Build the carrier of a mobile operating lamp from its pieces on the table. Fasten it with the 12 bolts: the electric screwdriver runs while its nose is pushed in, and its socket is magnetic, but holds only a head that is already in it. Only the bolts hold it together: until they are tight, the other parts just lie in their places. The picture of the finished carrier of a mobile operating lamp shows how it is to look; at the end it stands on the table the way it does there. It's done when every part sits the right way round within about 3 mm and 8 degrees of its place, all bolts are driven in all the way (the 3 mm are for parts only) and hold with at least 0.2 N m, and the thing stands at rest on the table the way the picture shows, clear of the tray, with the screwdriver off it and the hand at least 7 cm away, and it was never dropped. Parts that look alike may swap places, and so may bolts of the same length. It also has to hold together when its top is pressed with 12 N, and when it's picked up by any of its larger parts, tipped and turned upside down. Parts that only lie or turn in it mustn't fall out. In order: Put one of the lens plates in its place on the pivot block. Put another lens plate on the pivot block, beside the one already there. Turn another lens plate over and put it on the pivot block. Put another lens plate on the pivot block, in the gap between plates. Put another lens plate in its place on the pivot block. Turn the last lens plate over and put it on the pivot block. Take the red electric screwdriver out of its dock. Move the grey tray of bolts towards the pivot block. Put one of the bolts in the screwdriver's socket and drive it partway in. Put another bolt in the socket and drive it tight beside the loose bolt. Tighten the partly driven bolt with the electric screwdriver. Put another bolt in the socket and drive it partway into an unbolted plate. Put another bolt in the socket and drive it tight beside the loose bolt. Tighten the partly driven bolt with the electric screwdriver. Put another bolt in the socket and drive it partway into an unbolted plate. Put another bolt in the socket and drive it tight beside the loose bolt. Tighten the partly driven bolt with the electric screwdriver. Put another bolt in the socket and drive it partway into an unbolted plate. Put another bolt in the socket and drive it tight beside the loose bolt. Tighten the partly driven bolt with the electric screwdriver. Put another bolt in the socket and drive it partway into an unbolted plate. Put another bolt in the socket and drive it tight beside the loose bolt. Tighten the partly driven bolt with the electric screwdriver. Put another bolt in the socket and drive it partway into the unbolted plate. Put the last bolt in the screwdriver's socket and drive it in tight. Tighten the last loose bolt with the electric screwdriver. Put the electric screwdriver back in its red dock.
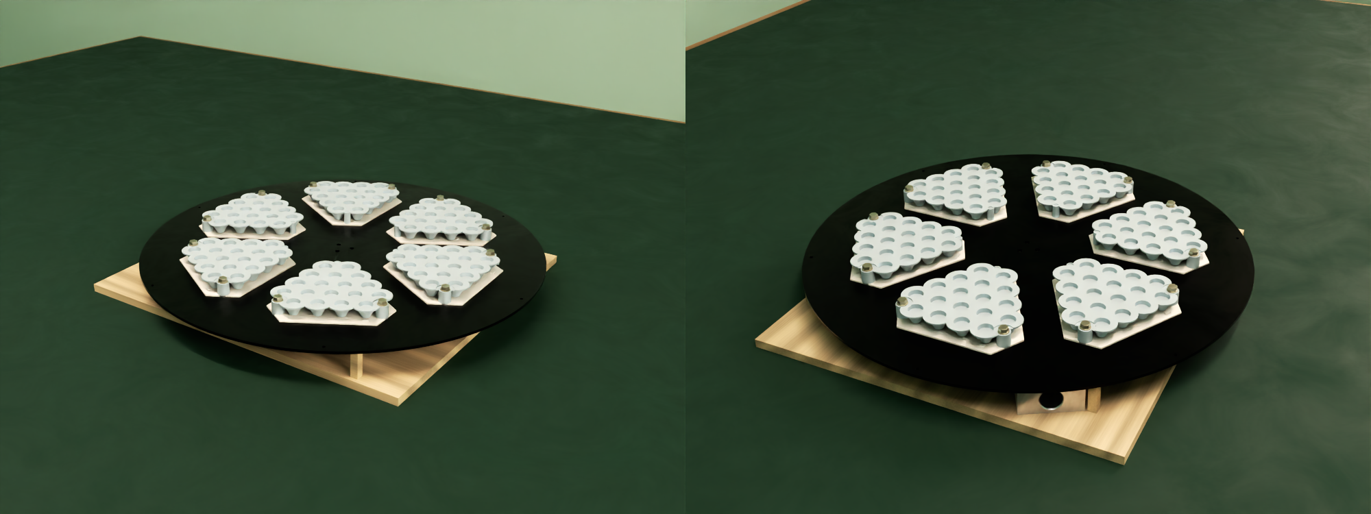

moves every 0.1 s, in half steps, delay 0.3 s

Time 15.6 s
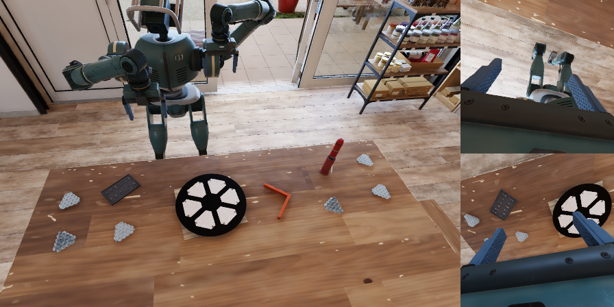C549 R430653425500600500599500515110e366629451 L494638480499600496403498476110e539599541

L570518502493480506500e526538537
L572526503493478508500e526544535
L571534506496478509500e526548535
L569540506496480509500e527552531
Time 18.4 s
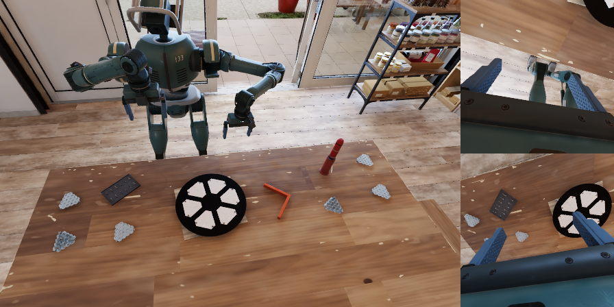C549 R430653425500600500599500515110e366630451 L513710459491600500404491474110e559660522

L495506495499506496500
L497504496500504498500
hold
hold
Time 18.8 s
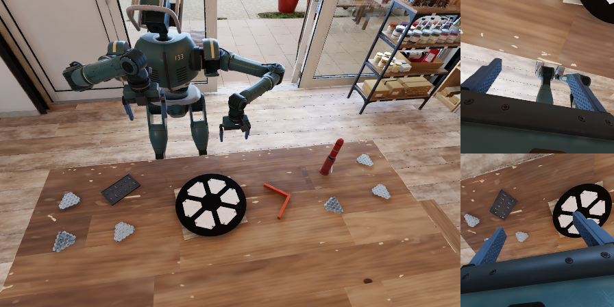C549 R430653425500600500599500515110e366630450 L511712457498600500402498481110e558658516

hold
hold
hold
hold
hold
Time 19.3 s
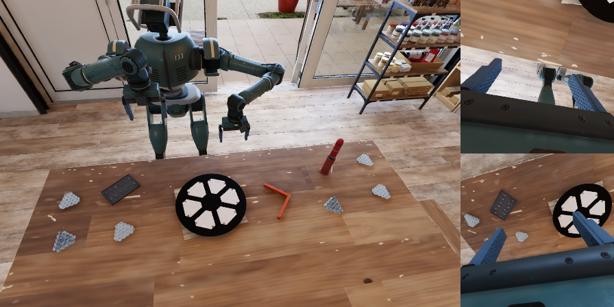C549 R430653425500600500599500515110e366629450 L510713456500600500401500483110e558658515

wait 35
R493504497500502500500
R485510495500504500482e480496502
R469526490500510500500e460492506
R454538485500516500500e445490511
R441548480500520500500e436490515
R432552475500522500500e432494518
R425556473500524500500
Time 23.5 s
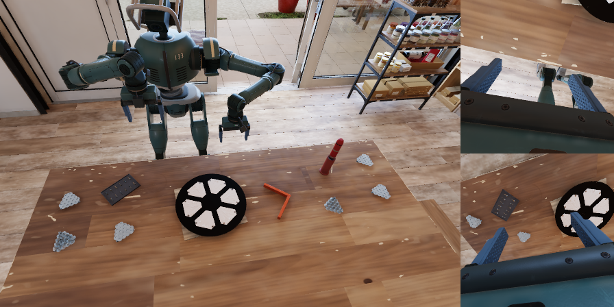C549 R426656424500600500599500511099e361629451 L510713456500600499401499483110e558658515

R422558471500524500500
R425558473500524500500
R427554474500524500500
R425554475500524500500
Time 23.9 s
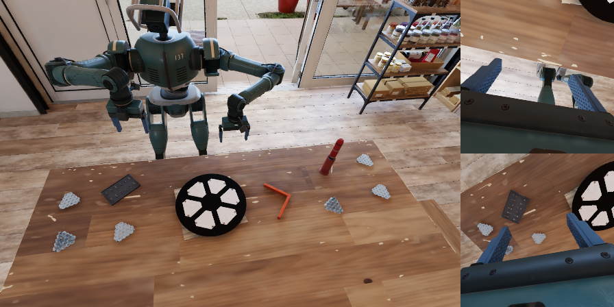C549 R412668419500600500600500494092e347629454 L510713456500600500401499483110e558658515

R421560472500524500500
R420562470500524500500e455526520
R422562469500524500500
R429558474500522500500
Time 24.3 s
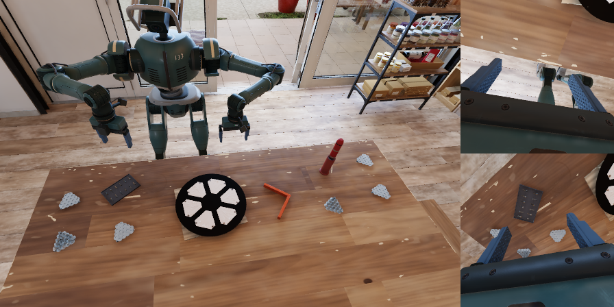C549 R395680413500600500597500476092e335636458 L510713456500600499401499483110e558658515

R432554477500522500500
R429554474500524500500
R424558471500526500500
R424558471500524502500
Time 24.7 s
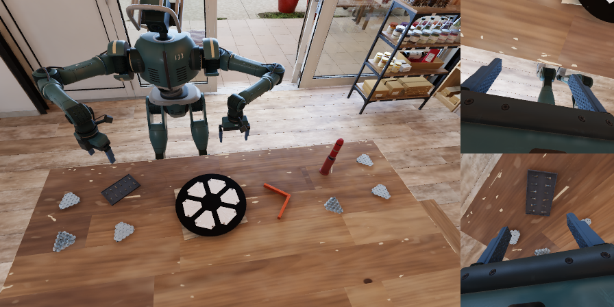C549 R378694407501600500591499459092e326642462 L510713456500600499401500483110e558658515

R429558474500522502500
R429558474498524500500
R427558472498526500500
R425558475500524500500
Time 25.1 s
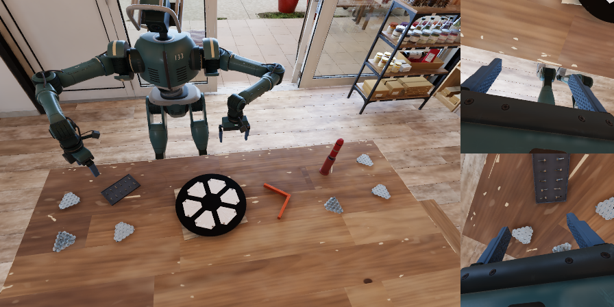C549 R362706402501600501582500443092e321648465 L510713456500600500401500483110e558658515

R430556476500522500500
R434548477498520500500
R443542479498518500500
R458530486498514500500
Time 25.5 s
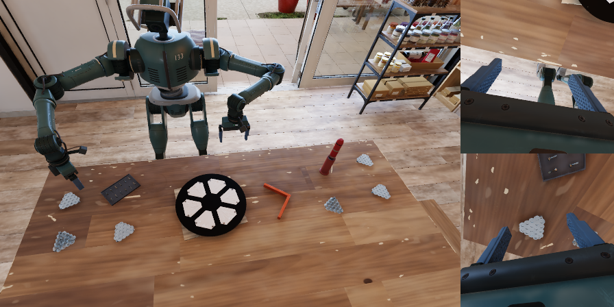C549 R348717397501600500571500430092e320654466 L510713456500600499401500483110e558658515

R476518491500508502500
hold
hold
R500500500
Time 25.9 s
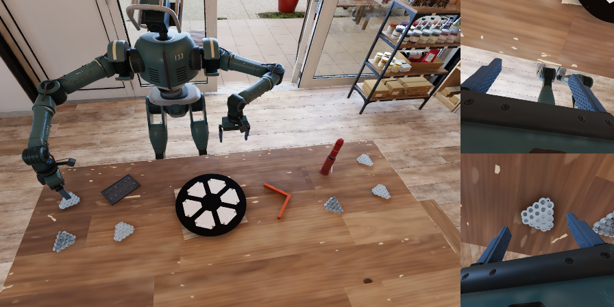C549 R333728392501600500560499420092e321658465 L510713456500600500401500483110e558658515

hold
hold
hold
hold
hold
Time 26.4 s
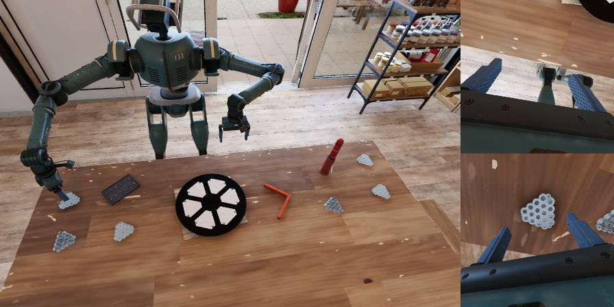C549 R332729391500600500559500419092e322659464 L510713456500600500401500483110e558658515

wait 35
R500504500500502500500
R498512498500504500500
R498524498500508500500
R496536499500512498500
R493542497500514500500
R493546495498512500500
R497544495498508500500
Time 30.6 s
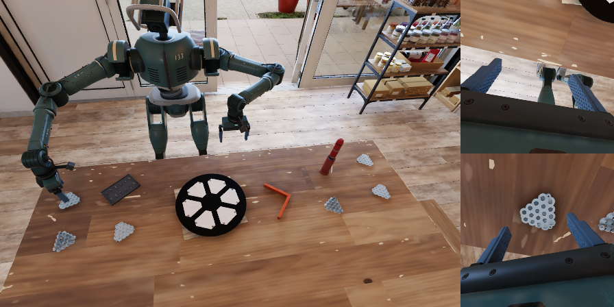C549 R331731391500600500557500418092e323660464 L510713456500600500401500483110e558658515

R500540498500506500500
R502532500
R500522500
R498512500
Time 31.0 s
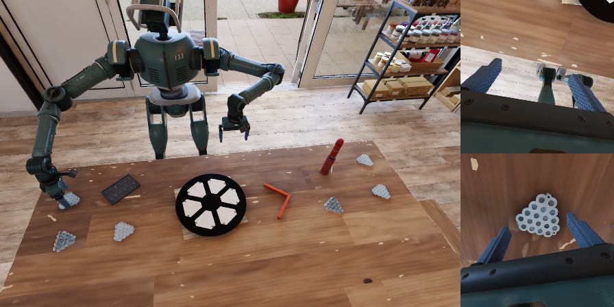C549 R330741390500600500549500413092e325664463 L510713456500600500401500483110e558658515

R500506498
hold
hold
R500500500500500500495
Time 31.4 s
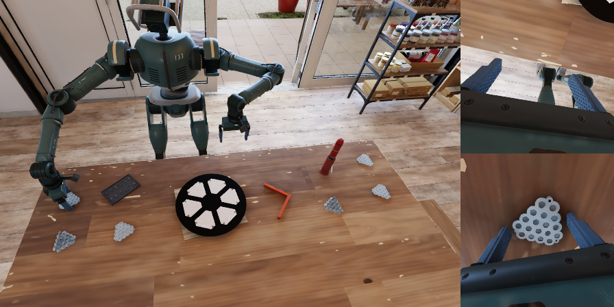C549 R330747390500600500547500412092e327667462 L510713456500600500401500483110e558658515

hold
R500500500500500500495
hold
R500500500500500500495
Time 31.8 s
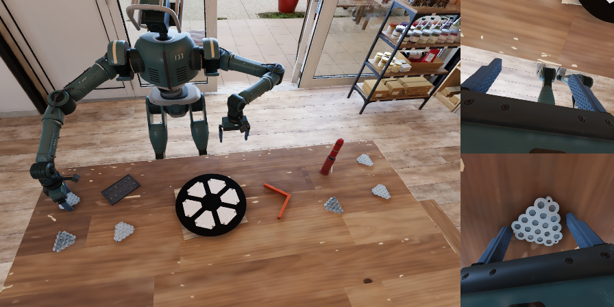C549 R330747390500600500547500412087e327668461 L510713456500600500401500483110e558658515

hold
R500500500500500500495
hold
R500500500500500500495
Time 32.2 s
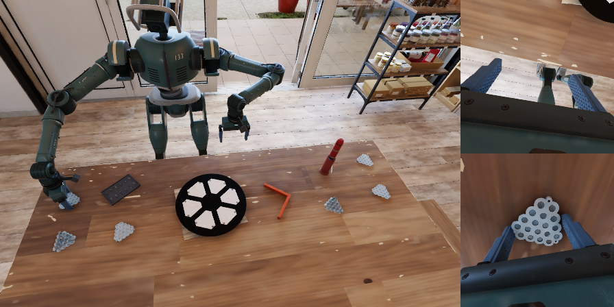C549 R330747390500600500547500412077e327668461 L510713456500600500401500483110e558658515

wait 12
R500494500
R500488500
R500478502
R502468502
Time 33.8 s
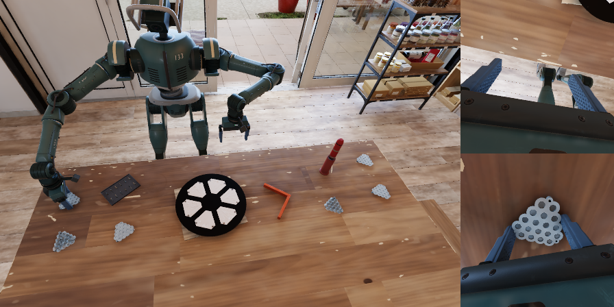C549 R330747390500600500547500412074e327668461 L510713456500600500401500483110e558658515

R504458501
R510456500
R527460503500504500500
R546468505500508500500
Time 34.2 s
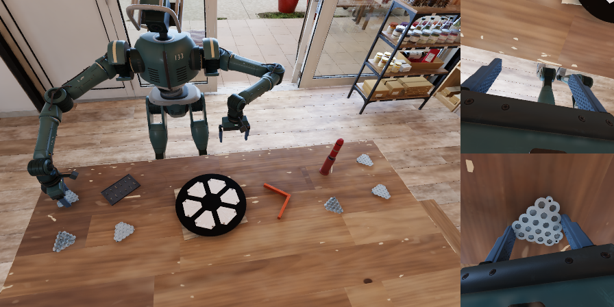C549 R330742390500600500547500412074e326665462 L510713456500600500401500483110e558658515

R564478505500508500500
R578484504500510500500
R591488504502512500500e523488483
R597490504500514500500 Le500500498
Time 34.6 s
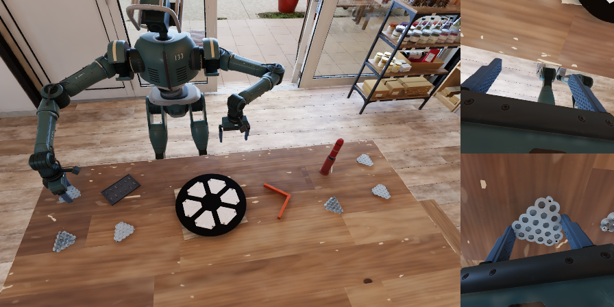C549 R336734391500600500545500411074e324661463 L510713456500600500401500483110e558658515

R593494507500512500500
R579500508500510498500
R560508506500508498500
R542512504500506500500
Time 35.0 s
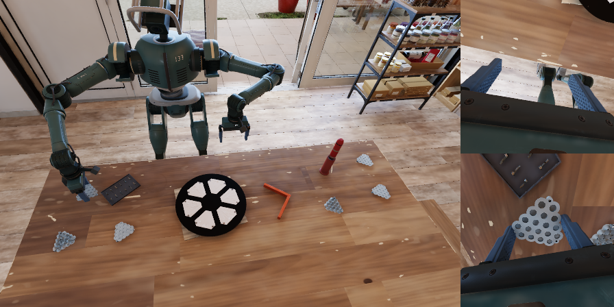C549 R358731392500600500536500407074e328659460 L510712456500600499401500484110e558658515

R525514501
R508514500
hold
hold
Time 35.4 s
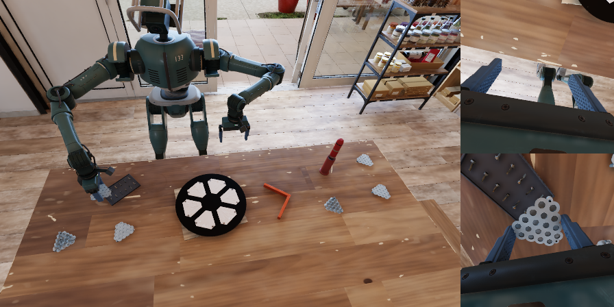C549 R370733392500600500530500405074e333659456 L510713456500600500401500484110e558658515

R500500500
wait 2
B501501502
B503505509
L500500500 B507511519
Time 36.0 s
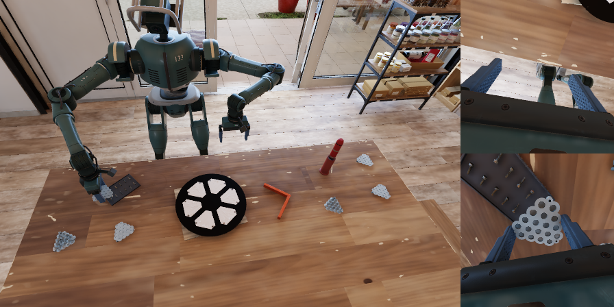C549 R370734392500600500530500405074e334660456 L510713456500600500401500483110e558658515

B512517531
L502502500500500500500 B516523541
B519528550
B521532556
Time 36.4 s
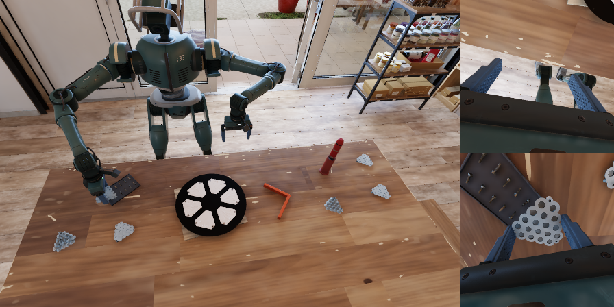C549 R377734390500600500533500406074e339660452 L515712458500600499402500481110e561658518

B522535560
B523536563
B523536563
B522534560
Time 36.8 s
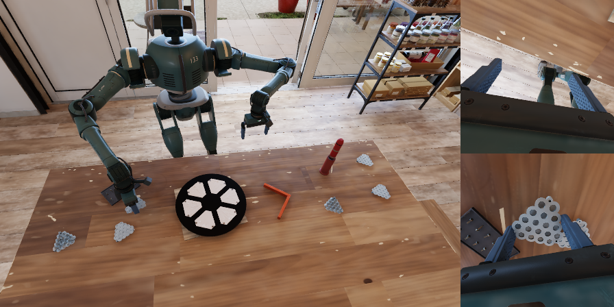C549 R413734379500600500547500411074e367660435 L540713466500600499406500467110e576658532

B520531555
B518528549
B515523541
B512517531
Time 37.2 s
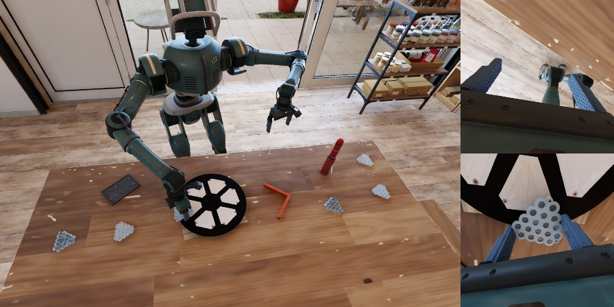C549 R463734372500600500562500422074e406660419 L570713482500600499414500449110e593658554

B507511520
R498500498 B503505509
hold
hold
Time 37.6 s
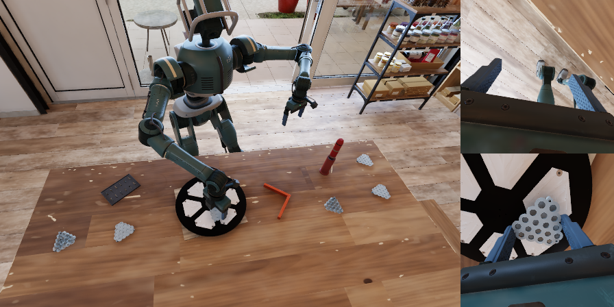C549 R496734374500600500572500431074e434660412 L589713496500600499421499439110e602658570

hold
hold
hold
hold
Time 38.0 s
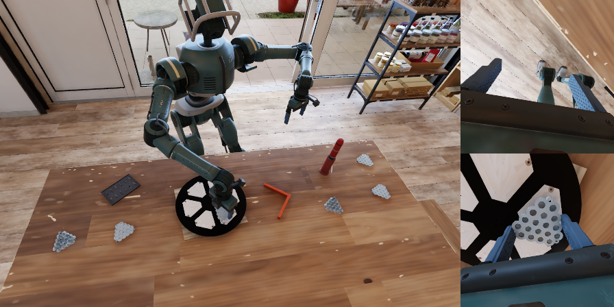C549 R499734374500600500573500432074e437660412 L590713498500600499422500437110e603658573

hold
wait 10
R502506500
R506512501
R511518502500498500500
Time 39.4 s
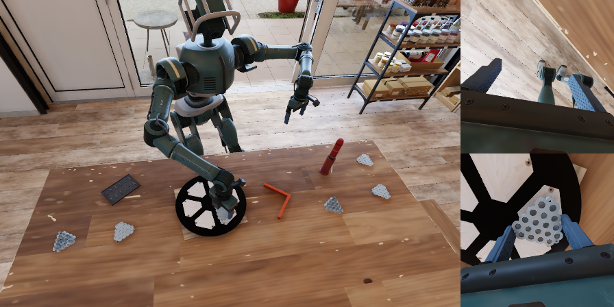C549 R500734374500600500573500432074e437660412 L590713498500600500422500437110e603658572

R513522501
R508522500
R502516500502500500500
R500508500
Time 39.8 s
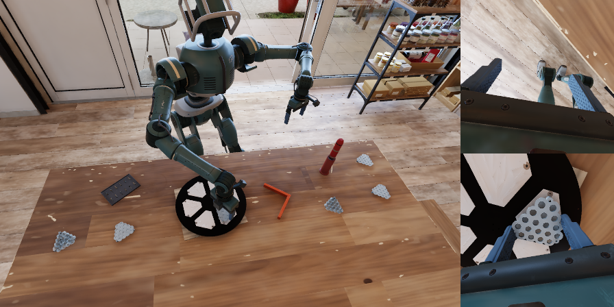C549 R501737374500600500574500432074e439661412 L590713498500600499422500437110e603658572

R502504500
hold
hold
hold
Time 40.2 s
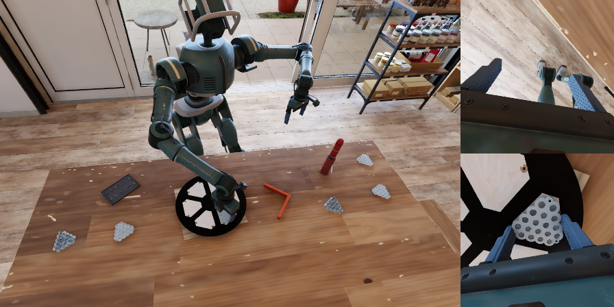C549 R502740374500600501574500432074e441663412 L590713498500600500422500437110e603658572

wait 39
R500500500500500500514
R500500500500500500510
hold
hold
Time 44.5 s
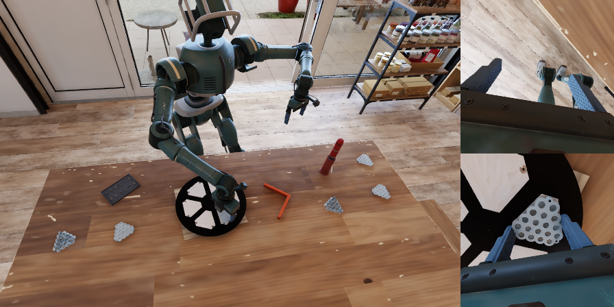C549 R502740374500600501574500432074e441663412 L590713498500600499422500437110e603658572

hold
R500494500
R500488500
R498476500
R496466499500500500508
R485462495500504500500
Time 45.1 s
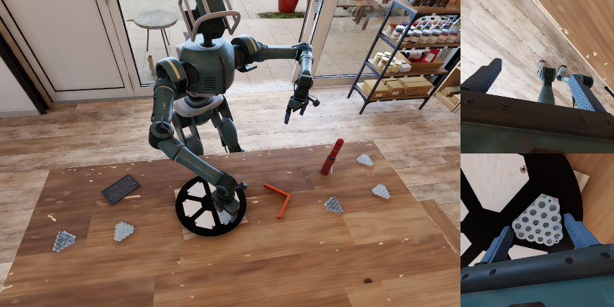C549 R502740374500600501574500432084e441663412 L590713498500600500422500437110e603658572

R468466492500508500500
R446476487500514500500
R427488483500518500500
R412496480500522500500
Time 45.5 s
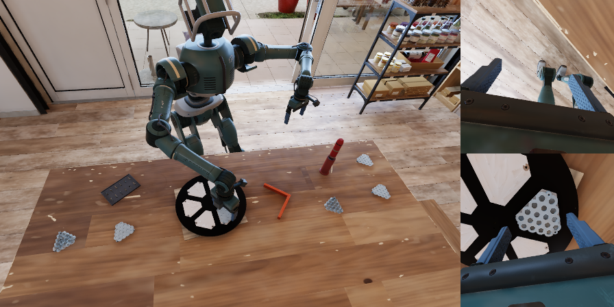C549 R501734374500600500573500432091e438660412 L590713498500600499422500437110e603658572

R402498480500526500500
R396500481500526502500
R396502483500526502500
R398500482500526500500
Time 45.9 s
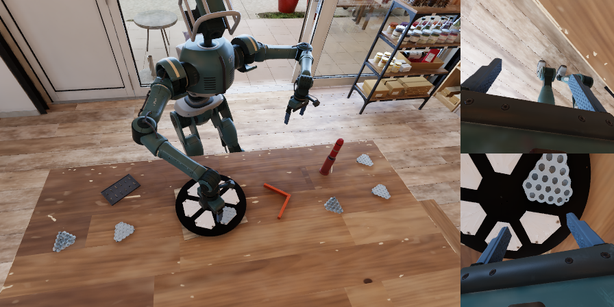C549 R485730370501600500563500422092e425658413 L590713498500600499422500437110e603658572

R398498482500526500500
R398500482500526500500
R396506483500526500500
R396504481500526500500
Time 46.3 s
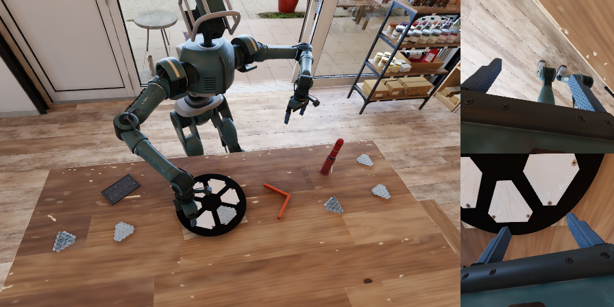C549 R463730367500600500546500411092e409657417 L590713498500600499422500437110e603658572

R396500481500524500500
R398500480500524500500
R402502480500526502500
R402500480500526502500
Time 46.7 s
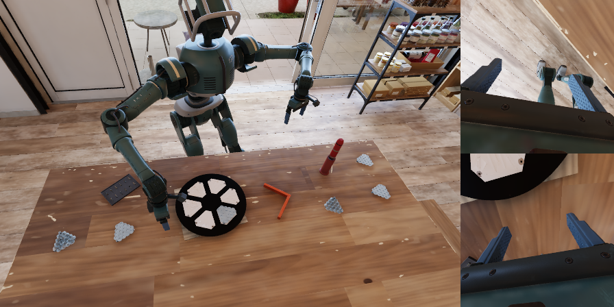C549 R440730363501600500528500404092e396657423 L590713498500600499422500437110e603658572

R400498480500526500500
R410500482500524500500
R425502483500520500500
R446502487500514500500
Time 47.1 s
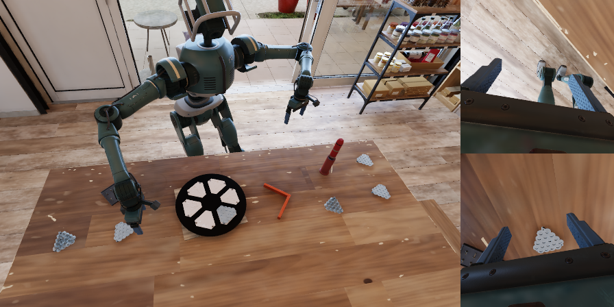C549 R418730359500600500509500400092e390657427 L590713498500600499422500437110e603658572

R464500493500508500500e502494500
R481500496498504502500
hold
hold
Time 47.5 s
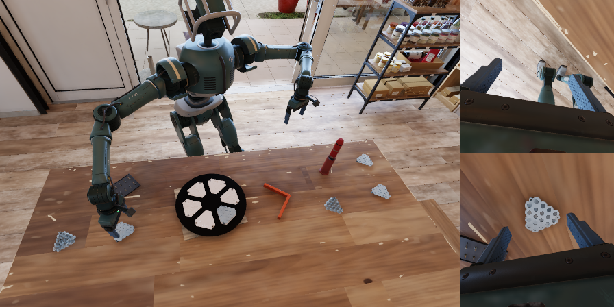C549 R401730356501600500493500400092e388658428 L590713498500600499422500437110e603658572

hold
hold
hold
hold
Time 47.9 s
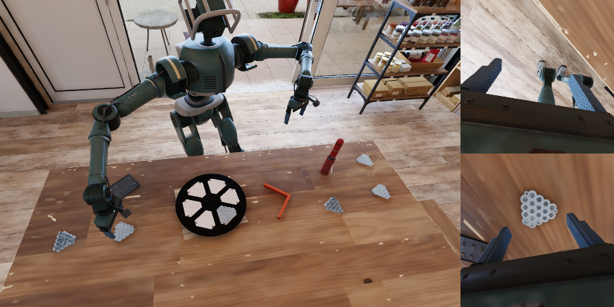C549 R398730355500600500491500400092e389657428 L590713498500600500422500437110e603657572

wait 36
R500500500500496500500
R498504500500490500500
R498508500500478500500
R498514500502466500500
R500518502502456500500
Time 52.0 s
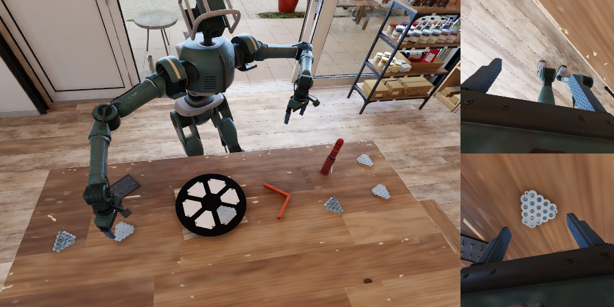C549 R398730355500600499493499400092e389657428 L590713498500600499422500437110e603657572

R500524502500444500500
R500526502500440500500
R498528500500444500500
R500528500500452498500
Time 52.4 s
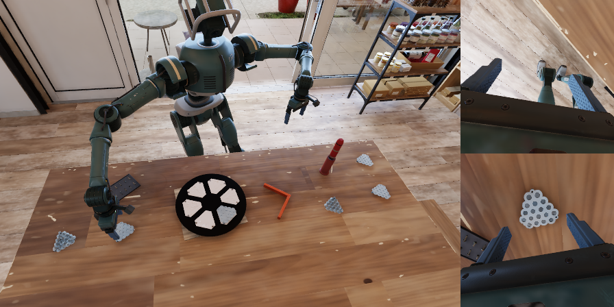C549 R398733356500600500517500401092e389658427 L590713498500600499422500437110e603657572

R500528502500462500500
R500528502500476500500
R498528500500488500500
R498524500
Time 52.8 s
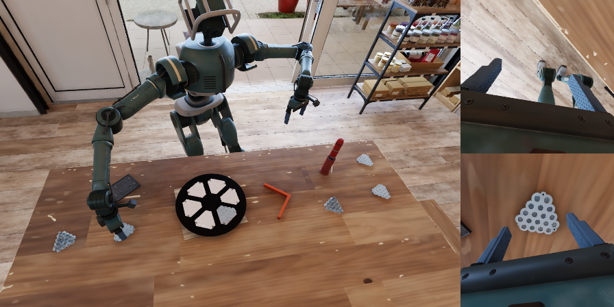C549 R398740356501600500558500419092e391660427 L590713498500600499422500437110e603657572

R500516500
R500510502
hold
R500502502500500500495
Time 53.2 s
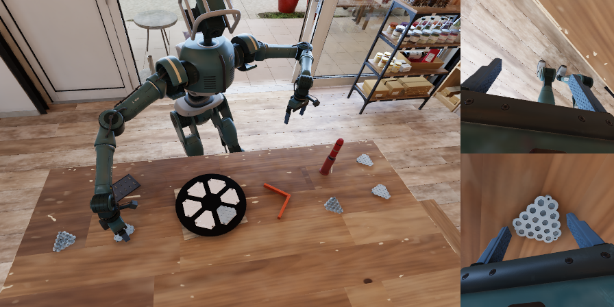C549 R398745356500600500565500424092e392662426 L590713498500600499422500437110e603657572

hold
R500500500500500500495
hold
R500500500500500500495
